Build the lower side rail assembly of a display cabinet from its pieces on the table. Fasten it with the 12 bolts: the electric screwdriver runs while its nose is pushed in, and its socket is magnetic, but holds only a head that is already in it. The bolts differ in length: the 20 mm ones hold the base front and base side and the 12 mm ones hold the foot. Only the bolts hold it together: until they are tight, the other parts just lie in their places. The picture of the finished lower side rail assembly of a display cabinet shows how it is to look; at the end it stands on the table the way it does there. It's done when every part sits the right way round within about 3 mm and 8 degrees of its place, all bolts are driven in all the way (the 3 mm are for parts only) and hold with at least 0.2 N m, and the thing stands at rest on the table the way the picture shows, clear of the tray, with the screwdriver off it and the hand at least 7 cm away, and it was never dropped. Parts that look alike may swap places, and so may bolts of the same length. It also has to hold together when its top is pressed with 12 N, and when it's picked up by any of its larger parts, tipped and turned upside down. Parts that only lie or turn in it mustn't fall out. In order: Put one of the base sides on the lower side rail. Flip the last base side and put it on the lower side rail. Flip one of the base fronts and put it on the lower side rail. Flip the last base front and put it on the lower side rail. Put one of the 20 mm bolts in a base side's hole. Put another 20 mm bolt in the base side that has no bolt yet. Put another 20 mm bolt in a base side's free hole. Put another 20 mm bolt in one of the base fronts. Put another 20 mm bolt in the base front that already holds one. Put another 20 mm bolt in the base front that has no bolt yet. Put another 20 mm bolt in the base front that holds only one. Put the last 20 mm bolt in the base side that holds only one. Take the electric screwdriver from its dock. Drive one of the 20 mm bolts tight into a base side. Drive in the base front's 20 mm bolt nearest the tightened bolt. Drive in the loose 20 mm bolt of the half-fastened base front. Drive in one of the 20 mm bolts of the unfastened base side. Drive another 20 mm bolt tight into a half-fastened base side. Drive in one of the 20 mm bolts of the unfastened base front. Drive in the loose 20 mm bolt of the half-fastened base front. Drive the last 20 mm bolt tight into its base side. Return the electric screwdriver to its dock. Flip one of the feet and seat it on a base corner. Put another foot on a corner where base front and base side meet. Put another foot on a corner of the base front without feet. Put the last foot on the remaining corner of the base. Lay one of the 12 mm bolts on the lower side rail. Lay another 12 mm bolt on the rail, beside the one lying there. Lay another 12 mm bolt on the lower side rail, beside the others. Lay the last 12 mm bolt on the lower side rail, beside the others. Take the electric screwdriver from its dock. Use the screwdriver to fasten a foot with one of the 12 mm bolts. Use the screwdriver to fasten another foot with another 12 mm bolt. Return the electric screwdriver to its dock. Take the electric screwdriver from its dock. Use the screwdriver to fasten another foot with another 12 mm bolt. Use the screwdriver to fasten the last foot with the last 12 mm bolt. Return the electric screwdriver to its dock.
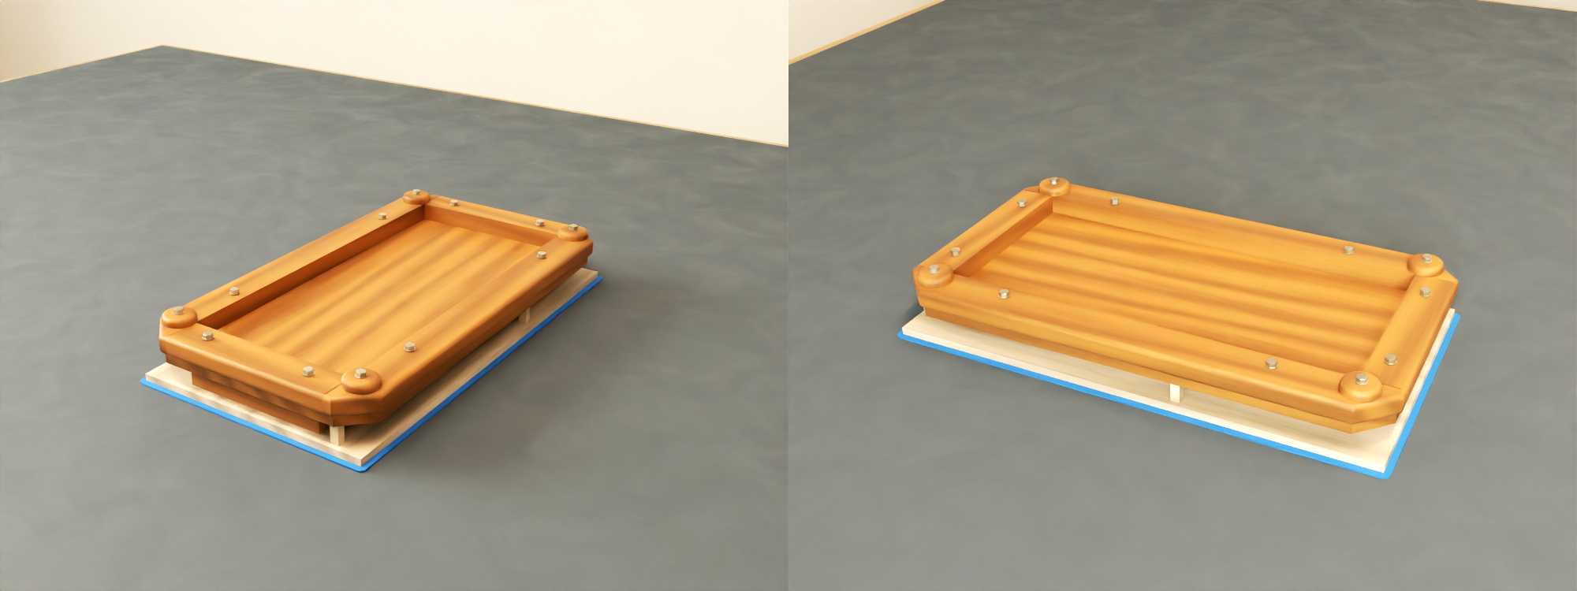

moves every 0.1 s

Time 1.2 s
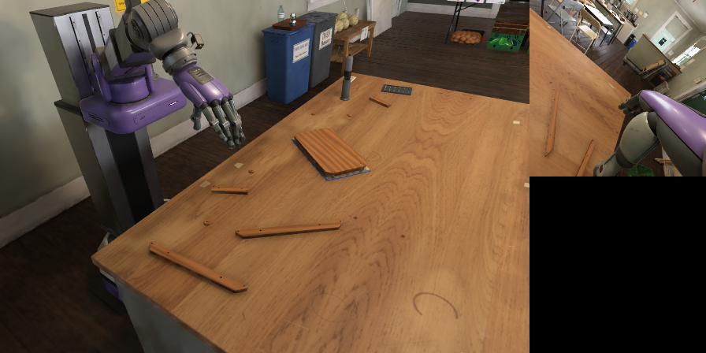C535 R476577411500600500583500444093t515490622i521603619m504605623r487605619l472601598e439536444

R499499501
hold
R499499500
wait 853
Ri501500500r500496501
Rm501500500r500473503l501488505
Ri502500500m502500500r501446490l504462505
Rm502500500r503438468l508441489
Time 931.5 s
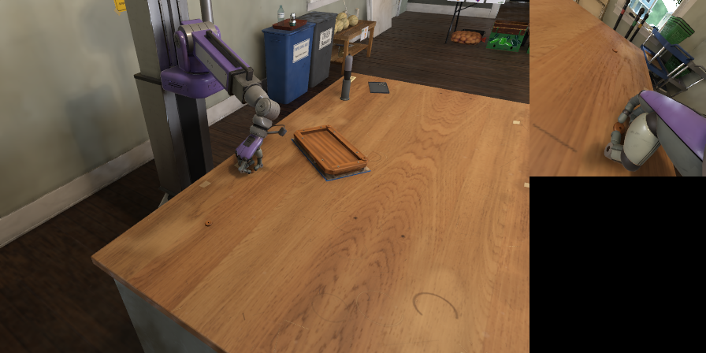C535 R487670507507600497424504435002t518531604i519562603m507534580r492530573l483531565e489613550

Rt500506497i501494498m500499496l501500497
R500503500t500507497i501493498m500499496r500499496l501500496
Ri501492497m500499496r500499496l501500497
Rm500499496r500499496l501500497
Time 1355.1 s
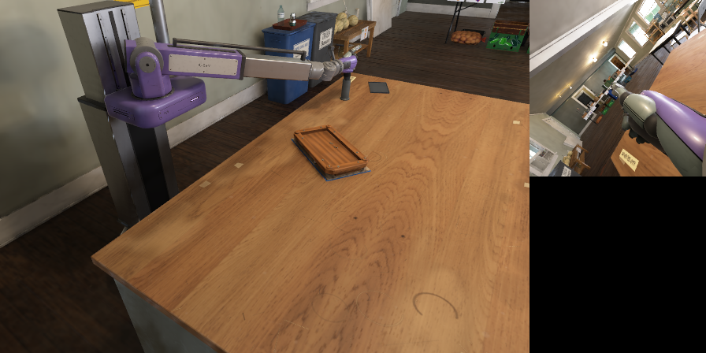C535 R599619679507501600600500493000t565595580i521539576m505538579r489538580l472548583e544617623

hold
Ri500499496
hold
hold
Rm500499495
hold
hold
hold
hold
Rr500499496
hold
Ri500499496
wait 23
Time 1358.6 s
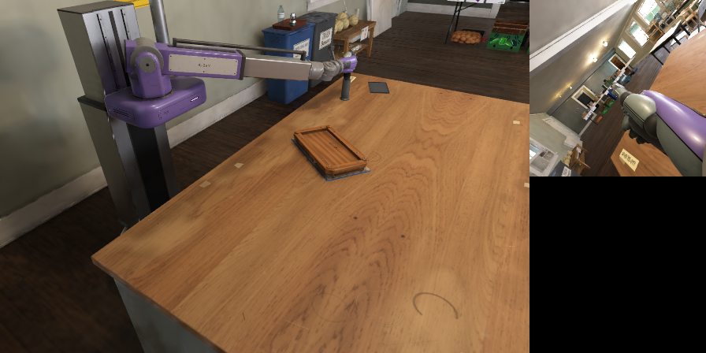C535 R599619679507501600600500493000t565595580i521538576m505538578r489538580l472548583e544617623

hold
hold
hold
hold
hold
hold
hold
hold
hold
hold
hold
hold
hold
hold
hold
hold
hold
hold
hold
hold
hold
hold
hold
hold
hold
hold
hold
hold
Ri500499495
hold
hold
Rr500499496
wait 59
Rm500499495
hold
hold
hold
Rr500499496
hold
hold
hold
hold
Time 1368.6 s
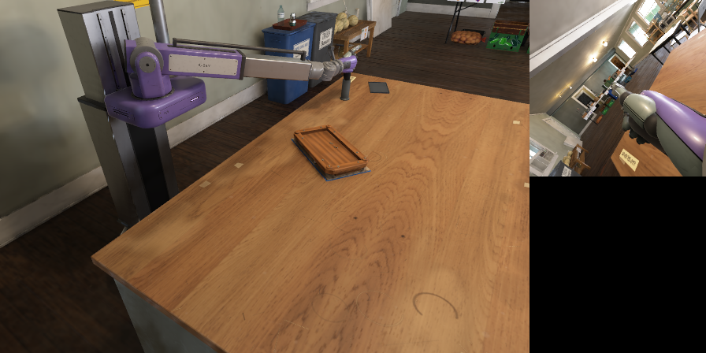C535 R599619679507501600600500493000t565595580i521538576m505537578r489538579l472548583e544617623

hold
hold
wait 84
R499492497
R499482497
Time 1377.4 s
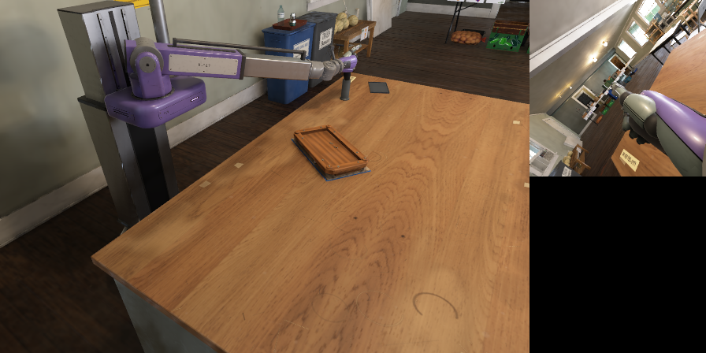C535 R599619679507501600600500493000t565595580i521538575m505537578r489538579l472548582e544616623

R499470497m500499495r500499496l500499498
R499463499r500499496l500499498
R499460500m500499495
R499459500r500499496l500499498
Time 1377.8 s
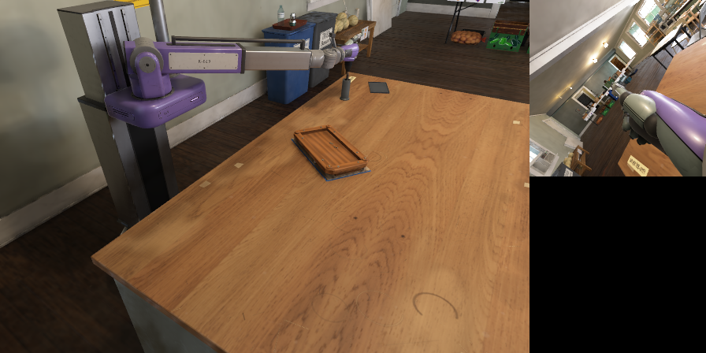C535 R599604679507502600600500493000t565595580i521538575m505536577r489537578l472547581e544605622

R499460500499500500500
R499460500m500499495l500499498
R495468496498500497500r500499496
R488479489496499495500
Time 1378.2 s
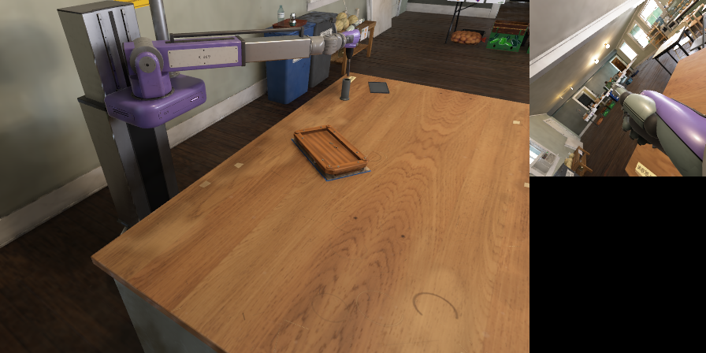C535 R598590678507503600600498493000t565595580i521537575m505536577r489536577l472546580e543592622

R479491478494497491500m501500494l500499498
R471499468492496486500i500499495r500499496
R466506462491496483500
R464509460490496483500
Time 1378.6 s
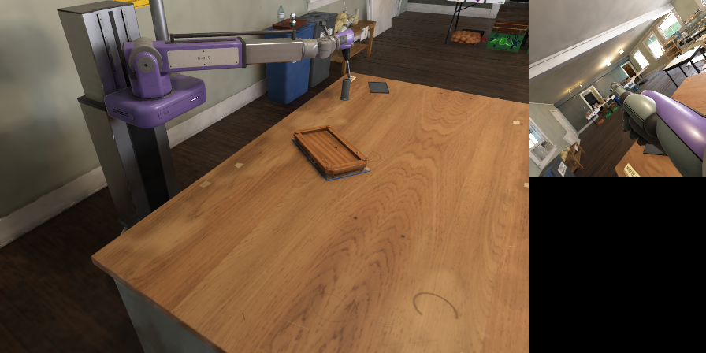C535 R586591665505513599598478498000t565595580i521537574m505536576r489535577l472546579e535592611

R465511459490497483500r500499496l500499498
R467513459491498483500
R468516458491498483500
R470517457492498483500m500500495r500499496
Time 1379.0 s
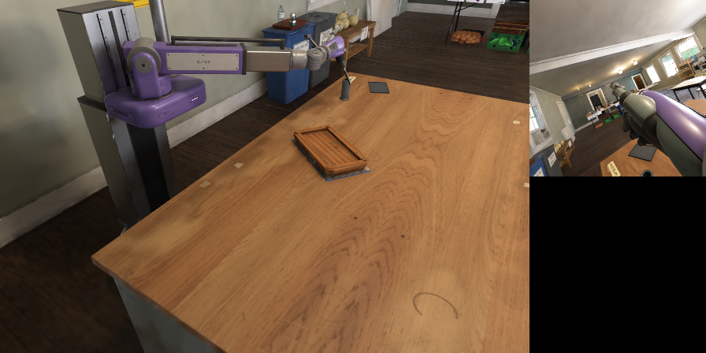C535 R573598648507524597590457504000t565595580i521537574m505536576r489535577l472546579e523597595

R471518456492499482500
R473520455492501482500
R475522455492502482500r500499495l500499498
R478523455492502482500
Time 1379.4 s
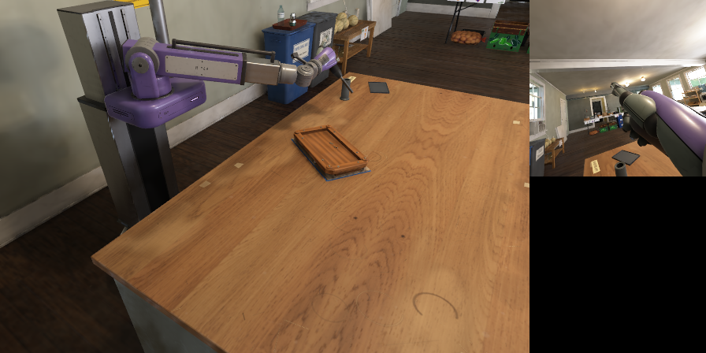C535 R563607630516531594577436508000t565595580i521537574m505535576r489534576l472545579e512605580

R480525456492503482500
R482525456492504483500m500500494
R485523461493504484500
R489518468494503487500l500499498
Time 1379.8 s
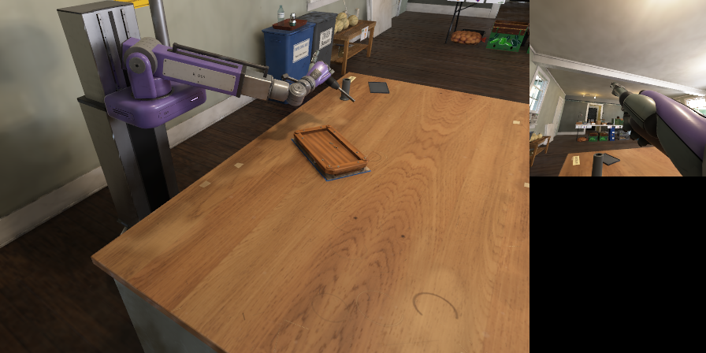C535 R557617613530535589561421510000t565595580i521536574m505535576r489534576l472545578e504615566

R493511479496502492500i501499495
R496504490
hold
Rm500500494
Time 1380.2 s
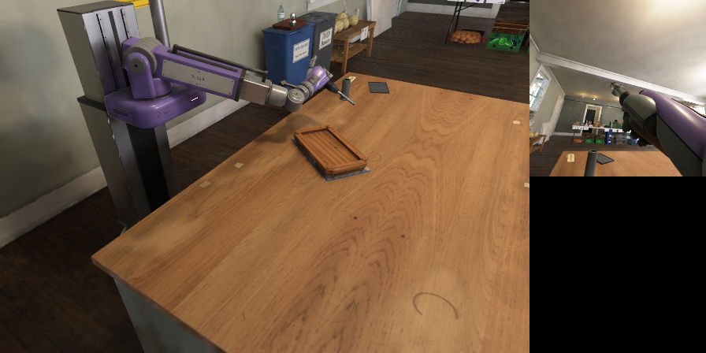C535 R556619610532535588558419511000t565595580i522536573m505535576r489534576l472545578e503618562

Rl500499498
R499499499499500499500
B500494500
B500482500
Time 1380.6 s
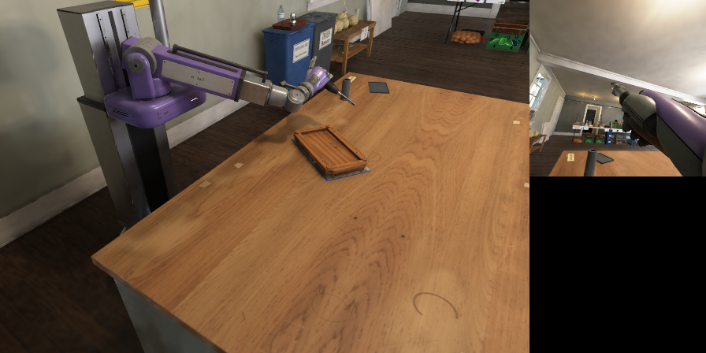C535 R556619609532535588557419511000t565595580i522536573m505535575r489534576l472544578e502619562

R498497498 B500467500
B500454500
B500444500
B500440500
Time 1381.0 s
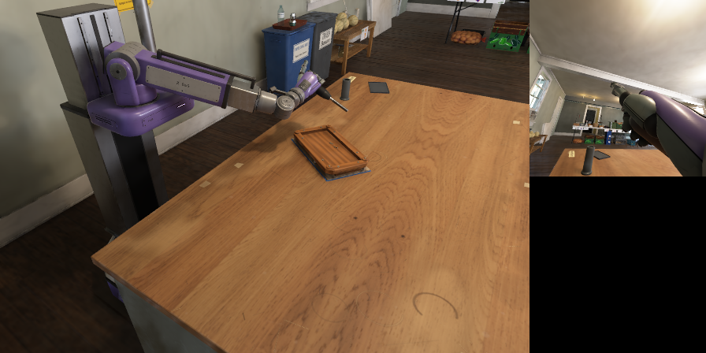C535 R544619592532535588557419511000t565595580i522536573m505535575r489534576l472544578e492618547

B500440500
B500443499
B500452499
B500465500
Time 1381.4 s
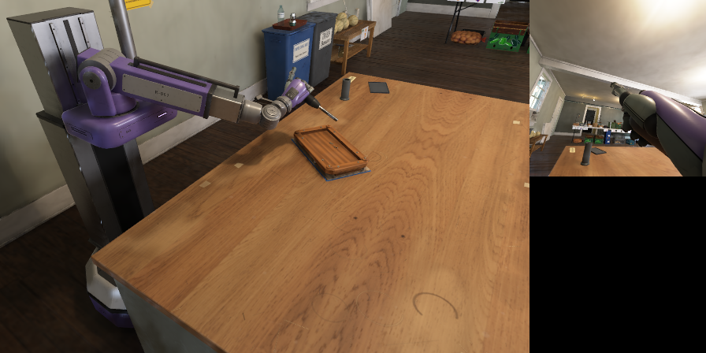C535 R532619573533535588557419511000t565595580i522536573m505535575r489534576l472544578e480618528

B500480500
hold
hold
hold
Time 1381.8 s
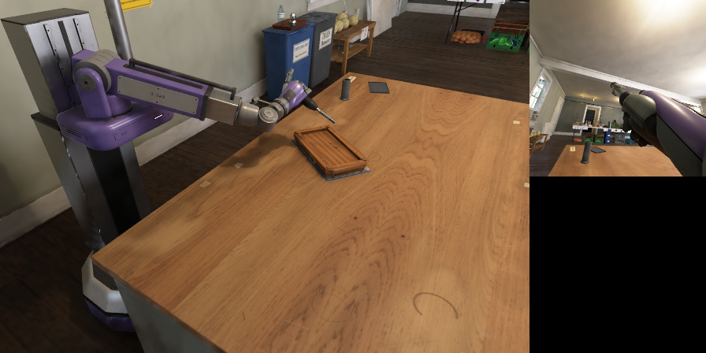C535 R530619571533535588557419511000t565595580i522536573m505535575r489534576l472544578e477618524

hold
hold
hold
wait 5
R499502499
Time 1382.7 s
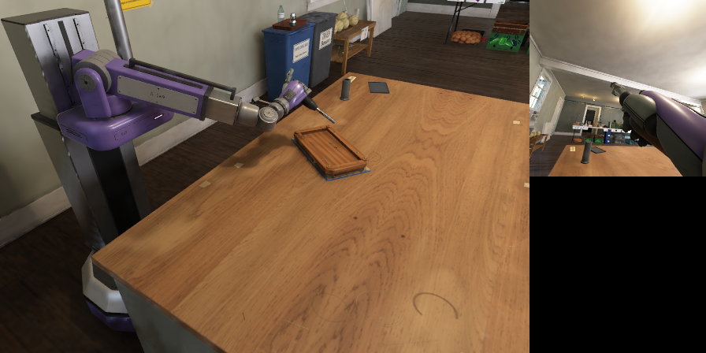C535 R530619571533535588557419511000t565595580i522536573m505535575r489534576l472544578e477618524

R499512500
R498523500
R498533500
R499537500i500500495
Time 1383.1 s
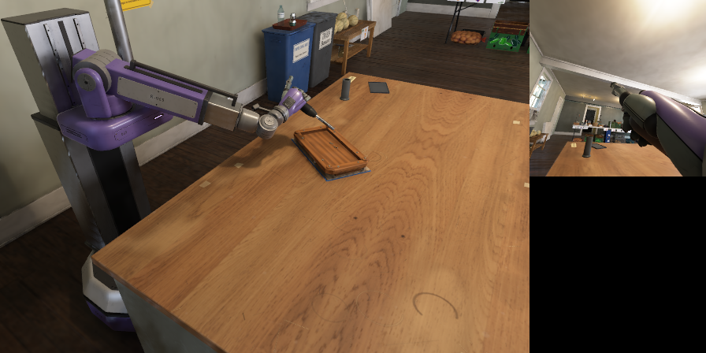C535 R530628571533534588557419511000t565595580i522536573m505535575r489534576l472544578e477626524

R499533500
R499526500
R499518500498500500500
R499512500
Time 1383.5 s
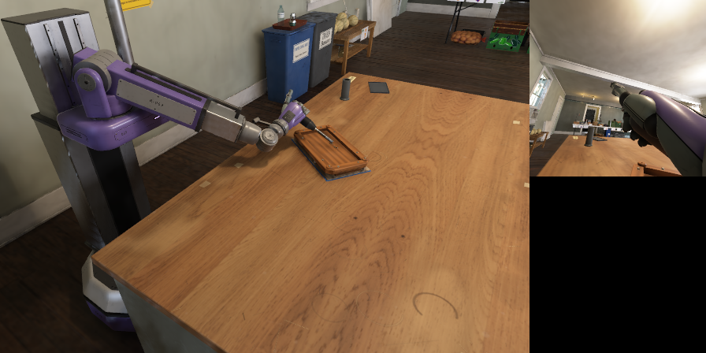C535 R530639571533534588557419511000t565595580i521536573m505535575r489534576l472544578e478636524

hold
R498500499
hold
hold
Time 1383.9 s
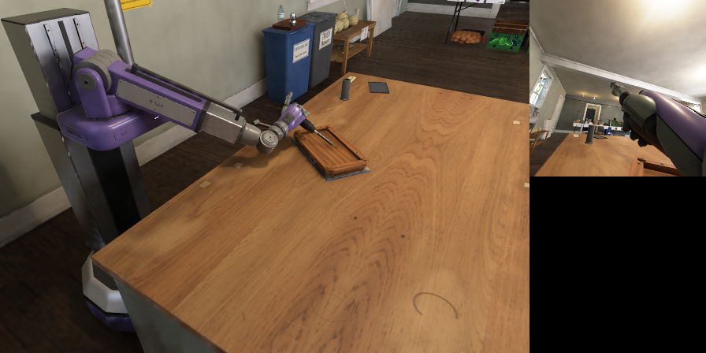C535 R530642571533535588557419511000t565595580i521536573m505535575r489534576l472544578e478637524

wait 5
R499499500
R500502499499499499500
R501505499
R502505498
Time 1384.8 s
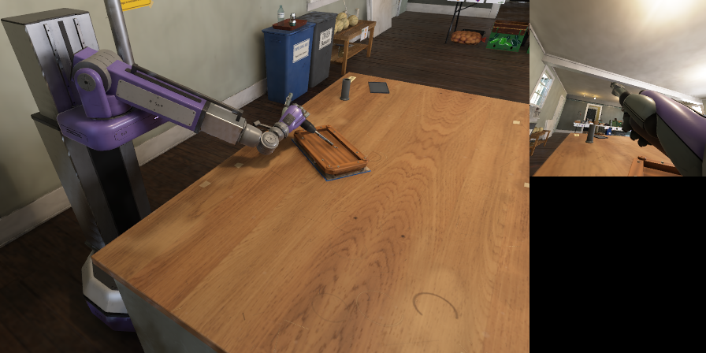C535 R530643571532535588557419512000t565595580i521536573m505535575r489534576l472544578e479639524

R502503498
R503500497
R504499496
R507498495
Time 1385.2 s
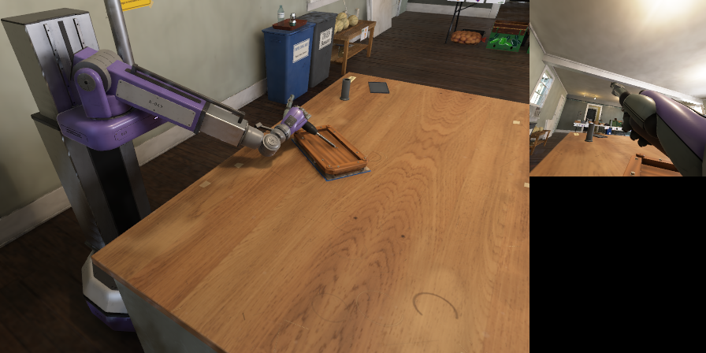C535 R532644570532535588557418512000t565595580i521536573m505535575r489534576l472544578e480640523

R509498494
R510498493
R510498493500500499500
R510498493
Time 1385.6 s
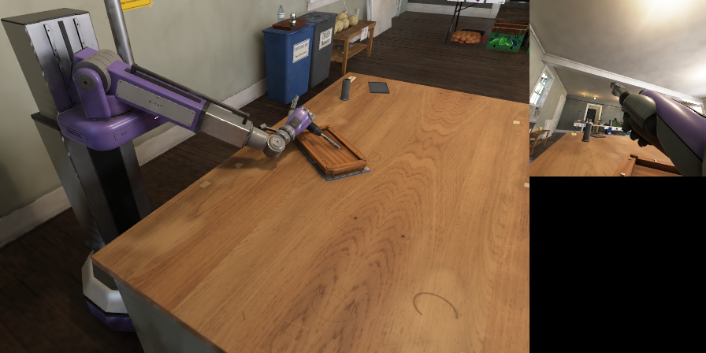C535 R536644568532535588557418512000t565595580i521536573m505535575r489534576l472544578e485640521

R510498493
R510498495499501500500
R510499497499503500500
R508499500499504500500
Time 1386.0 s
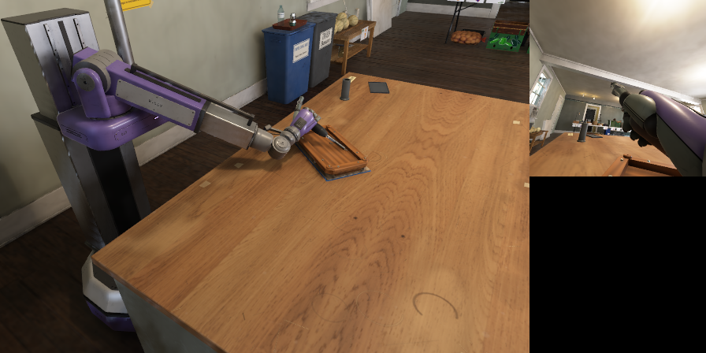C535 R541644566533535588557418511000t565595580i521536573m505535575r489534576l472544578e489640519

R508498502499505500500
R508498504500506500500
R508499503500506500500
R507498500499506499500
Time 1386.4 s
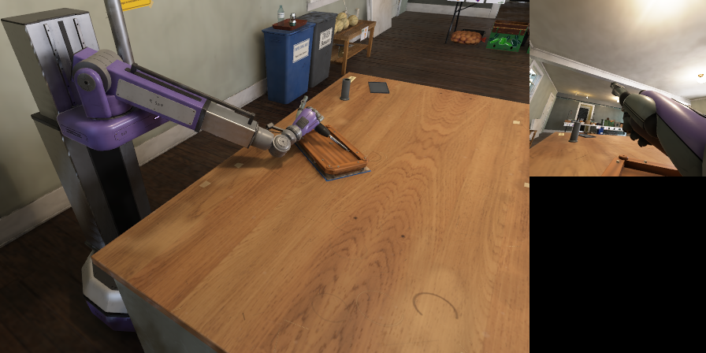C535 R545644567540535585557418507000t565595580i521536573m505535575r489534576l472544578e489641522

R508498498499505499500
R508498496500504500500
R507498494500504500500
R507498492499504500500
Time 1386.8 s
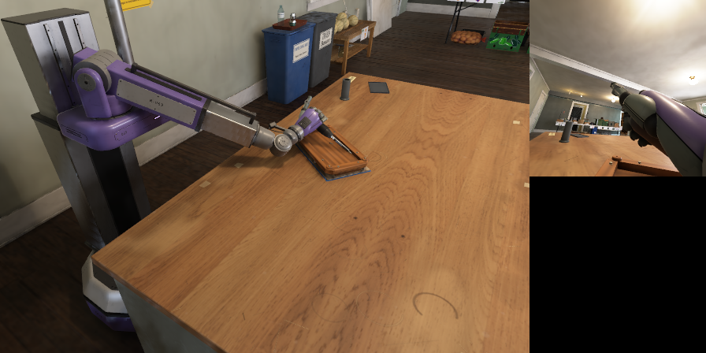C535 R549644566545535582557418503000t565595580i521536573m505535575r489534576l472544578e490641523

R507498492499503500500
R507498492500503500500
R507498492500503500500
R507499492499504500500
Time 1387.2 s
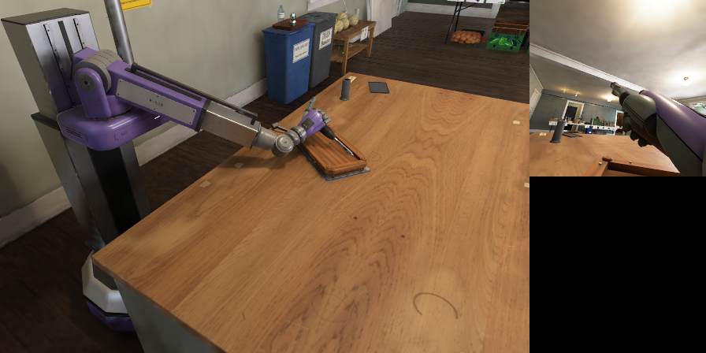C535 R552644563548535580558418501000t565595580i521536573m505535575r489534576l472544578e491641522

R508499493499504500500
R507498493499503500500
R507498492500503500500
R507498492500503500500r500499495l500499498
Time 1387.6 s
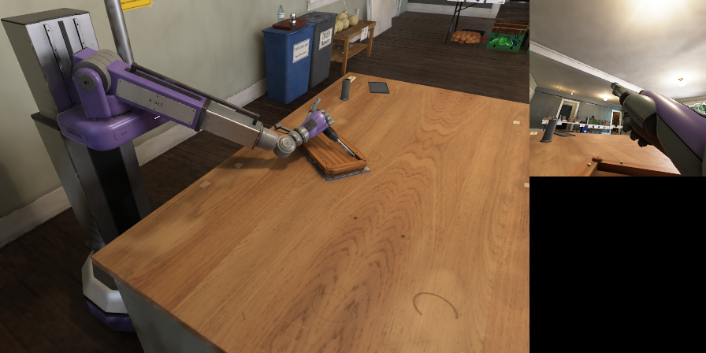C535 R556644560552535578558418498000t564596580i522536573m505535575r489534576l472544578e493641521

R508499492499503500500m500500494
R508498492499503500500
R507498493500503500500
R506498495500503500500i500500495
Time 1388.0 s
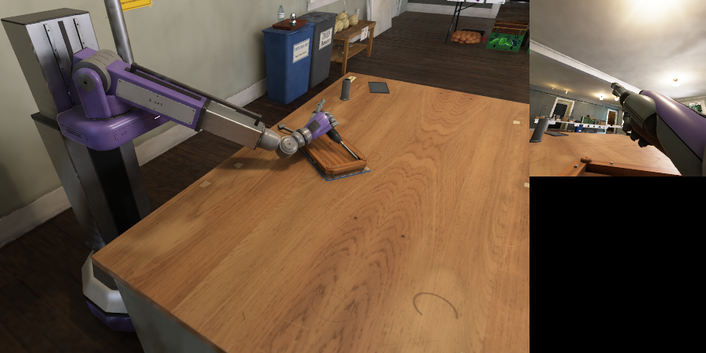C535 R559644556555535575558418496000t564596580i522535573m505534575r489533575l472544577e495641519

R505499497500503500500l500499498
R505499499500503500500
R504499500
R502499500499501500500
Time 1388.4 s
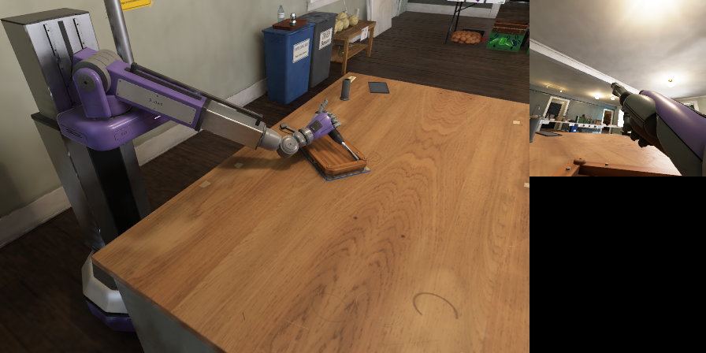C535 R562644556558535573557418493000t564596580i521535573m505534575r489533575l472544577e496641520

hold
hold
Ri500500495
hold
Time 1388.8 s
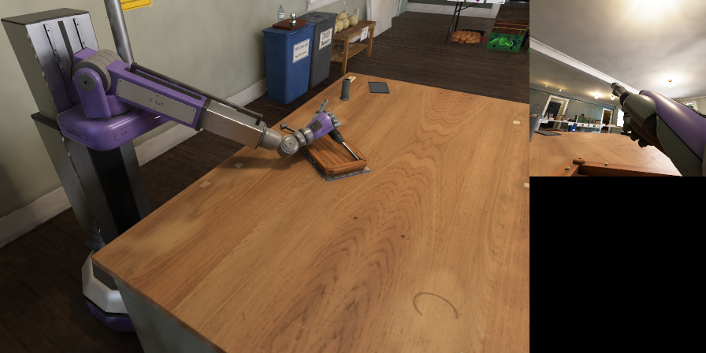C535 R562644556559536572557418493000t564596580i521535573m505534575r489533575l472543577e496641521

hold
hold
R499499499499498502500
R497502500494495506500
